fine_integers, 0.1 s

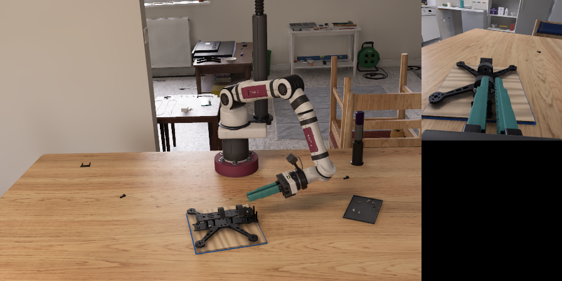R 381 63 87, 24 -94 -24, -97 -25 -2, 10. Camera 1703 94 830, -92 -10 -38, -9 99 -6
38112,6288,8664,15831,-12455,12573,999

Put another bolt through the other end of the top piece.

38354,9209,8931,17116,-12523,11184,1000
